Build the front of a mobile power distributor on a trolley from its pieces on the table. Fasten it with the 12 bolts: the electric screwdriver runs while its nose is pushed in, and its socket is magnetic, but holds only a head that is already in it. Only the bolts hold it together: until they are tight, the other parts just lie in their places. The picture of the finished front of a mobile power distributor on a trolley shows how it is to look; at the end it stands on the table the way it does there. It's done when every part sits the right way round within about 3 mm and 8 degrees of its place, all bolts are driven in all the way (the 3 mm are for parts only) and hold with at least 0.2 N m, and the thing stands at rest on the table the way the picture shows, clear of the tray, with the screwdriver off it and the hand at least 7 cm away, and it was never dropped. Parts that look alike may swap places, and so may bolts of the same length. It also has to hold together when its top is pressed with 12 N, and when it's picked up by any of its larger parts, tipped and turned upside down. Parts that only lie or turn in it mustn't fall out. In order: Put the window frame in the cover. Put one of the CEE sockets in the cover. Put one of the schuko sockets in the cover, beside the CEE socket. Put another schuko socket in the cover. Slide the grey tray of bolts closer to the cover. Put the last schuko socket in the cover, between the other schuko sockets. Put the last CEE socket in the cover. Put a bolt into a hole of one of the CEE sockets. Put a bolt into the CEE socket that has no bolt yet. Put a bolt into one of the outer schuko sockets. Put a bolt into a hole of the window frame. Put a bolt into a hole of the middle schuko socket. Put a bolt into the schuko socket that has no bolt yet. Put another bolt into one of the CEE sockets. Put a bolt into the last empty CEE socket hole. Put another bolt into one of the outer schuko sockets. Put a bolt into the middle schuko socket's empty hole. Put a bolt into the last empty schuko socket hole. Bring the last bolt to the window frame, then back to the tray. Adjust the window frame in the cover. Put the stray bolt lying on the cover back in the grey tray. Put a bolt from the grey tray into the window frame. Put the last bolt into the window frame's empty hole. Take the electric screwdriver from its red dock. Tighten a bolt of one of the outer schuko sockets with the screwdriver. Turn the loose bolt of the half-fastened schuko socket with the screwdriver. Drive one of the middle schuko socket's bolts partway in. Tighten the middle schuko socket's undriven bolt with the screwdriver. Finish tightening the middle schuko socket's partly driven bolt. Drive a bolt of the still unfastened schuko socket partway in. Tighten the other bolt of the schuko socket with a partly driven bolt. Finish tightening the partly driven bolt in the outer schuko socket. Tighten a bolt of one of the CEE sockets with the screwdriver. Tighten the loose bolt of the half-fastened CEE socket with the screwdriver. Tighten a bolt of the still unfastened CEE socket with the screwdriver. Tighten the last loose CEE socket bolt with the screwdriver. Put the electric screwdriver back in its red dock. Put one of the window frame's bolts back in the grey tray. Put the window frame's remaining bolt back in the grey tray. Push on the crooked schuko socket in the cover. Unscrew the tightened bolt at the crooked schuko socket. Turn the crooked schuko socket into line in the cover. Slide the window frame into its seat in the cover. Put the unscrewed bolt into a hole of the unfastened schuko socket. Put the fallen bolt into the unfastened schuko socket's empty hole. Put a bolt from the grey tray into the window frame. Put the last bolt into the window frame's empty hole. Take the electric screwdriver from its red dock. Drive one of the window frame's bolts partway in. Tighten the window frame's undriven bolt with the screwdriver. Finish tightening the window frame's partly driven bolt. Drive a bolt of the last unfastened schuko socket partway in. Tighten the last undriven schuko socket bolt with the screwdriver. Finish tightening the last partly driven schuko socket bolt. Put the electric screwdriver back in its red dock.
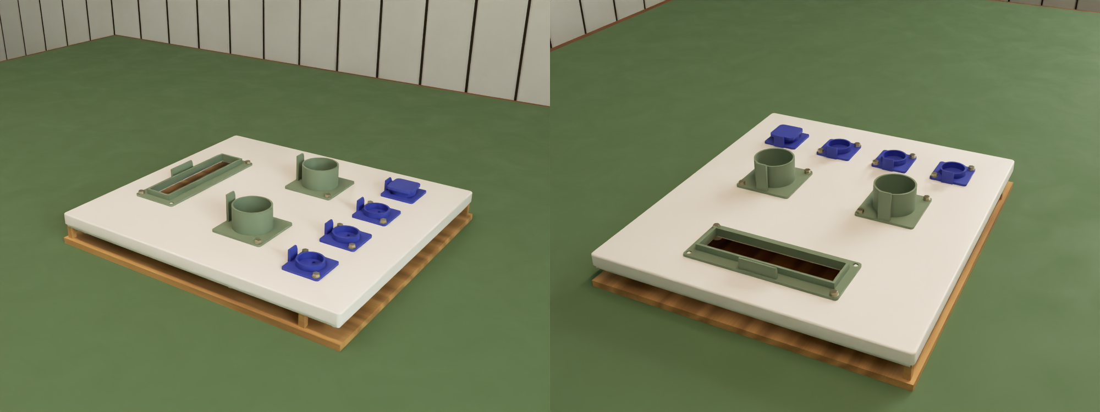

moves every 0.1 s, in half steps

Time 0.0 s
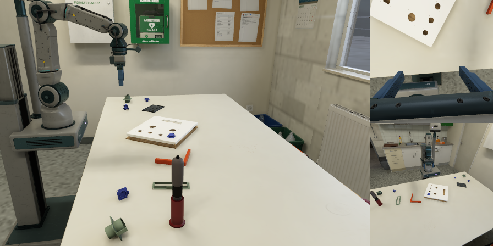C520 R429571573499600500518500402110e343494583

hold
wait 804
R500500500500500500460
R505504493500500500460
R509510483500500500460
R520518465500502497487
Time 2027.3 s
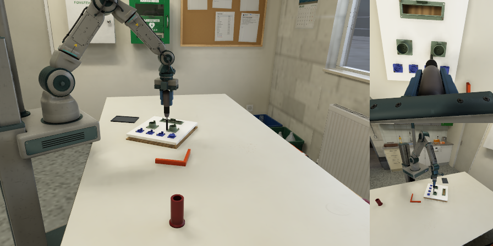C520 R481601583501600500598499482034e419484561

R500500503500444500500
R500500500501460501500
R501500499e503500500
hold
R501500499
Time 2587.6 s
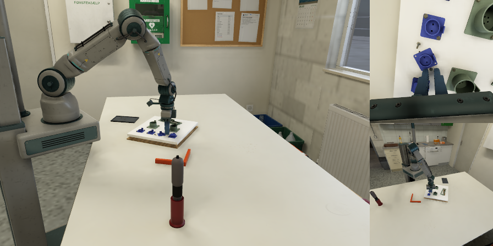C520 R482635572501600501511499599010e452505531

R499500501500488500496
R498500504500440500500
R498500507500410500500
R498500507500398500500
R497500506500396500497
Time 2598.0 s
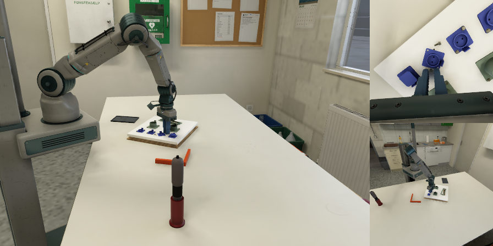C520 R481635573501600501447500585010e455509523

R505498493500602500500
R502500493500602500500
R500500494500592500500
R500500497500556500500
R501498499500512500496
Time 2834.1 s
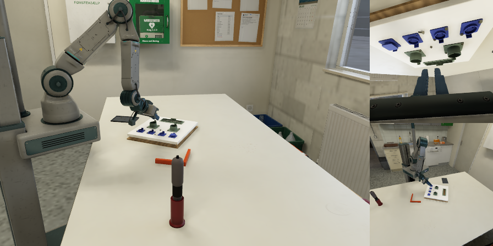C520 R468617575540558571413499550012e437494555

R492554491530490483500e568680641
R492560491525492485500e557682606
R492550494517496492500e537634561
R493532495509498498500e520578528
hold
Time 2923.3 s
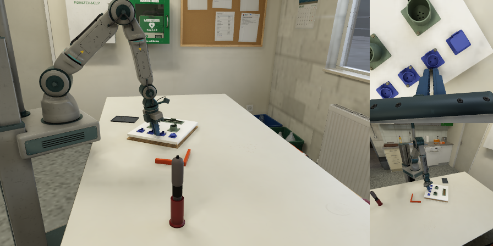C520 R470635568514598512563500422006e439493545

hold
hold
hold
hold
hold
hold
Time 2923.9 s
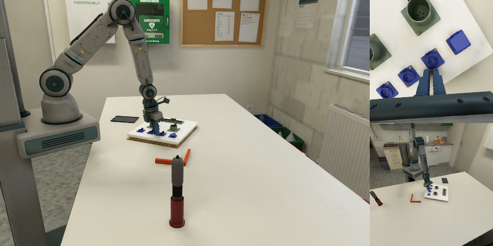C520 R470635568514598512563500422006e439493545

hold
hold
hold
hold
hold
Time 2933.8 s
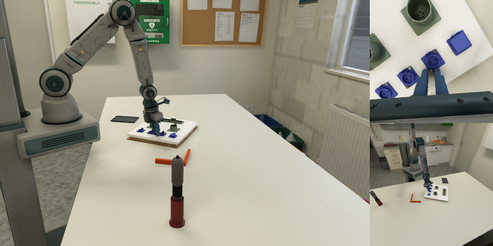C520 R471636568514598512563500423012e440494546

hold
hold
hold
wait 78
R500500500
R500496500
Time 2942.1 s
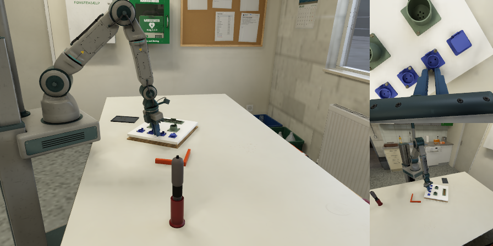C520 R471635568514598512563500423012e440494546

R500492500
R500488500500502500500
R497478503499504501500
R490468509496508504500
R476464522491518511500
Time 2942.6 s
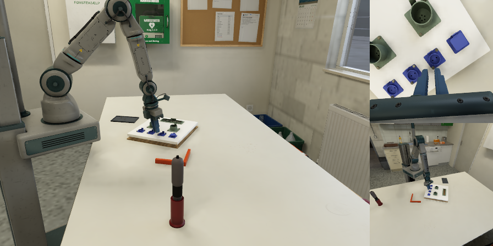C520 R469630569513599509560500420012e436490547

R463464537489530518500
R448470553486544526500
R434476564486554535500
R426484576486560540500
R426490582490562542500
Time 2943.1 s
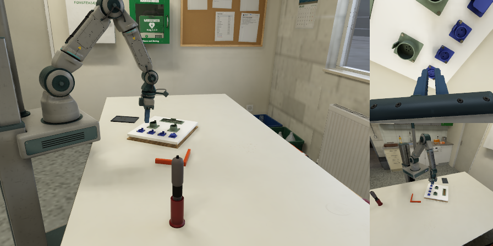C520 R454624585486599498519501402012e424488563

R424494586494562544500
R423496588500562544500
R421502589505562544500
R421506592511562544500
R424508592517562542500
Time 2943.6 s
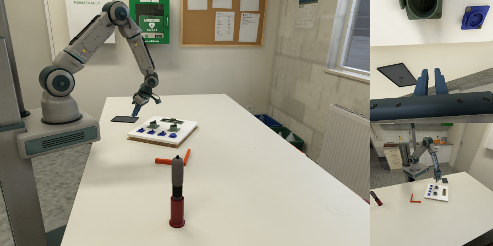C520 R433624608452586518464500407012e428495569

R428510593521564540500
R431514594525564536500
R435518592528562534500
R447522584529556528500
R457522575526550522500e593594450
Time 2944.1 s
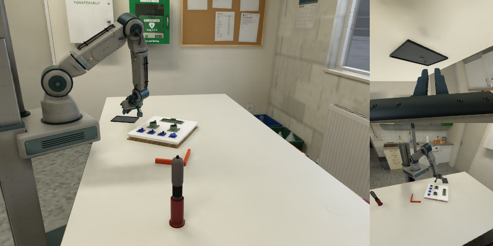C520 R417629632451562562422500438012e444508563

R464524564525544518500
R468528551521536514500
R479528536515526508500
R486522521511516503500
R495512507506508500500
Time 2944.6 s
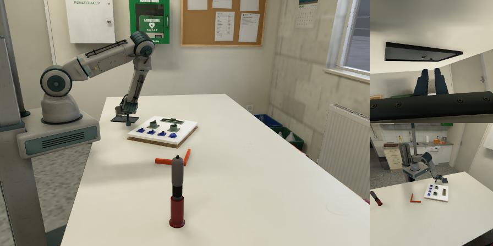C520 R411635642464547580409499459012e455527562

hold
R500502500
hold
hold
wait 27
R498502504
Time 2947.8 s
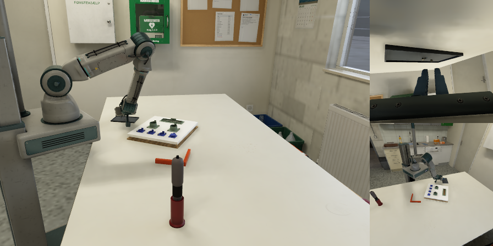C520 R411635642464548580409500459012e456528563

R494506511
R488512522
R483518532
R483520535
R486518532
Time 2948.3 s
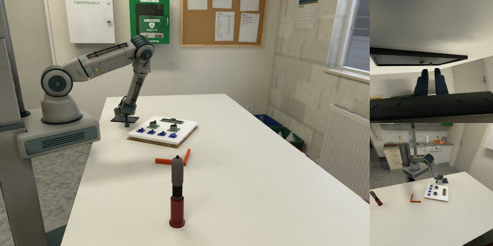C520 R408639648464548580409500459012e454532569

R491516525
R494514517
R495510513
hold
R498502504
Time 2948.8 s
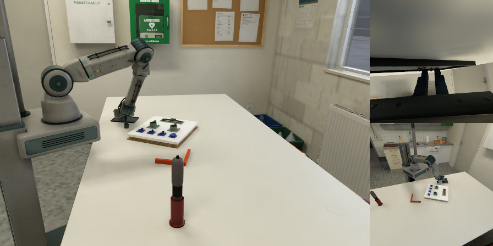C520 R406642653464548580409500459012e453535573

hold
hold
hold
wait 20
R500500500500498500488
hold
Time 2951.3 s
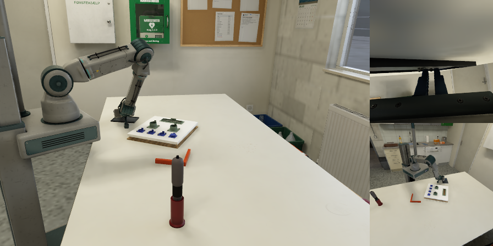C520 R406642653463548580409500458006e453535574

hold
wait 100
R500498500
R500494497
R500486497499500501500
R503476497
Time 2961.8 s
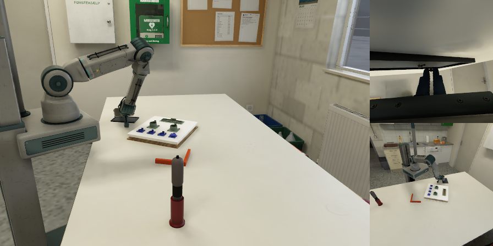C520 R406640653463548580409499458006e453534573

R507466496496496504500
R517458492487488507500e516468450
R530458486480482508500e516464441
R542472480474484505500
R545486478472486502500e457432518
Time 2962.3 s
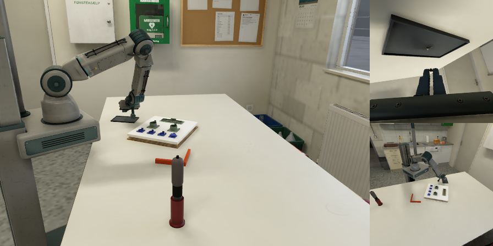C520 R413631649453557567414488450006e454525563

R543490476467484500500
R558494468456484497500
R581502458444486492500
R599502454438490483500
R605500455440496476500
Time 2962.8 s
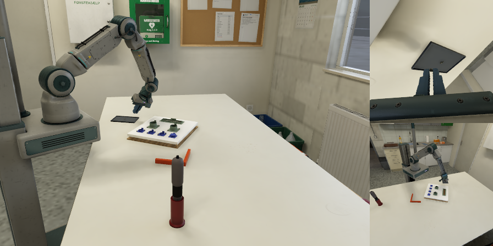C520 R430630641451579536419473448006e433509580

R608494460445502469500
R610492466448508464500
R611490473454512459500
R611490479458514454500
R601494483466514455500
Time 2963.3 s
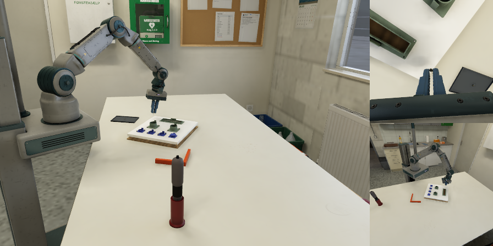C520 R461627632485599496407485468006e417511594

R585504489473514459500
R561514493481510471500
R538522494488506481500
R519524496493504490500
R507518499
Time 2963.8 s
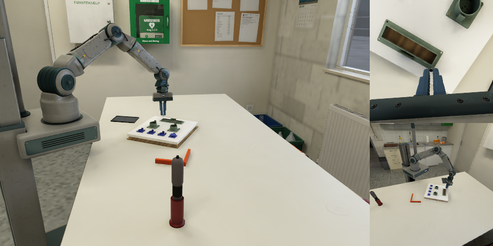C520 R473631630504599484403500476006e412519603

R500512500
hold
hold
hold
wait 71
R499506501503500500500
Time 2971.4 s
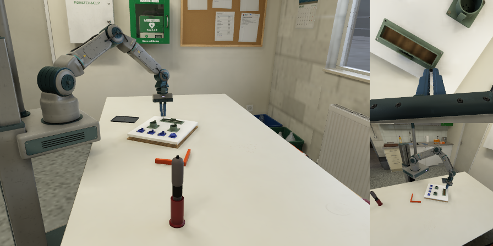C520 R473632631504599484403500476006e412520603

R499510501
R499508501
R499506501
R499504501
R499504501
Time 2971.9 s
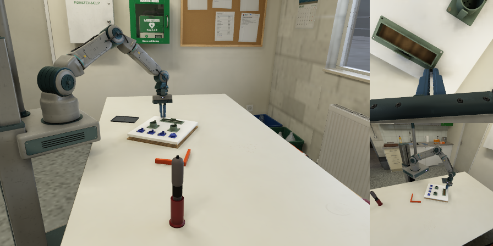C520 R472634631504599485403500476006e413521603

R499504501
R500504500
R500504500
hold
hold
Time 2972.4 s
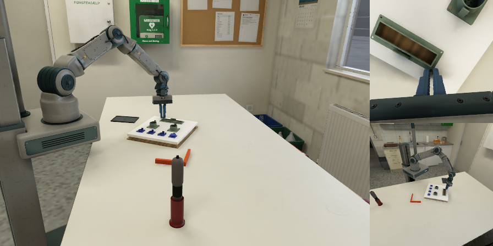C520 R472635631504599485403500476006e413522604

hold
hold
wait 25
R500502500
R500504500
R500504500
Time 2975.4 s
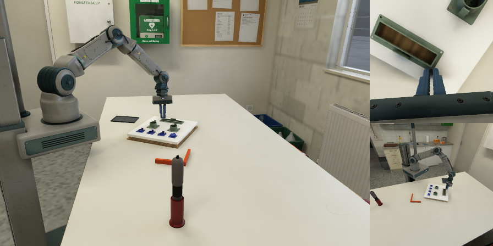C520 R472635631504599485403500476006e413522604

R500504500
hold
R500504500
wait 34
R503504500
hold
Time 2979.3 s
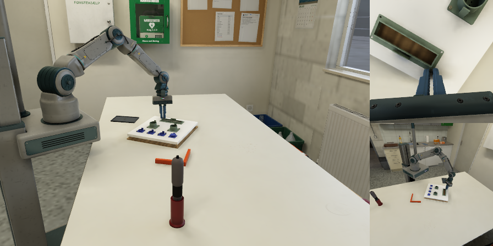C520 R472635631504599485403500476006e413522604

hold
R501504499
hold
R500504500
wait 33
R500504500500500500514
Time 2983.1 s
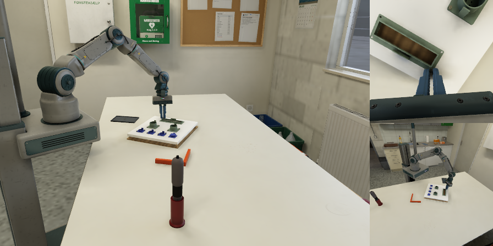C520 R472635631504599485403500476006e413522604

R500504500500500500506
R501502499
hold
hold
hold
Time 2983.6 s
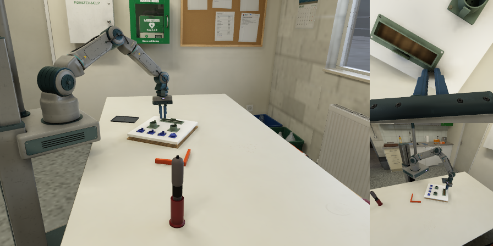C520 R473636631504599485403500476012e413522604

hold
hold
hold
R500500500
hold
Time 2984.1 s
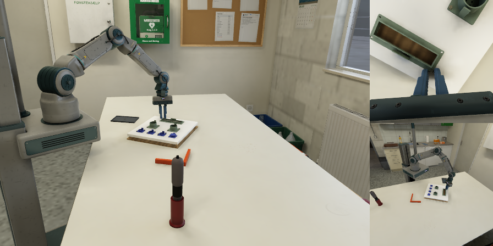C520 R473636631504599485403500476012e413522604

hold
hold
hold
hold
hold
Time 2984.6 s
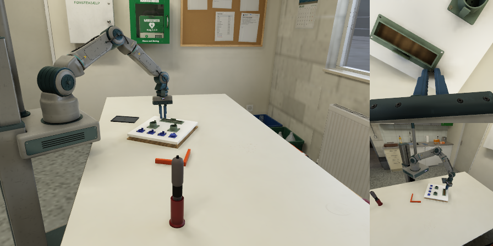C520 R473636631504599485403500476012e413522604

hold
hold
hold
hold
hold
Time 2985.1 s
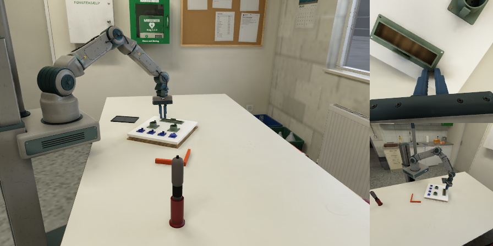C520 R473636631504599485403500476012e413522604

hold
hold
hold
hold
hold
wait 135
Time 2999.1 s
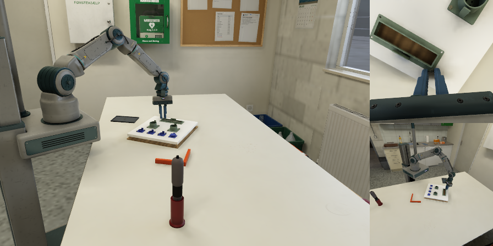C520 R473636631504599485403500476012e413522604

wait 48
R500498500
R500496500
R499492499
R499486499500498500500
R497478500501496501500
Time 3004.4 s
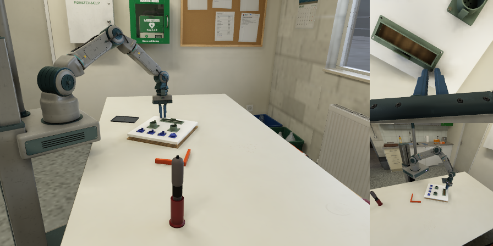C520 R472634631504599485403500475012e412521603

R491476505506492503500
R484478512513482505500
R474484519521470508500
R462494524528458515500
R451502529532448520500
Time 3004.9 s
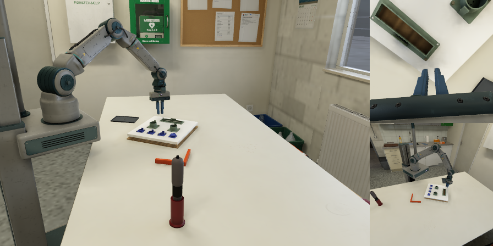C520 R467630635499600499410499456012e415512597

R444504530533442524500
R439504532533442527500
R441504530531442531500
R439504529527440535500
R437504526523440539500
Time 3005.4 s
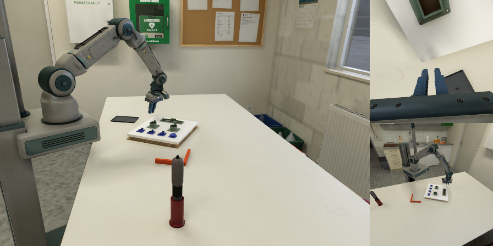C520 R454631642474595518441499420012e431512585

R435506524520442542500
R436504519515442543500
R437502517510440543500
R438500519505440544500
R440502517500442544500
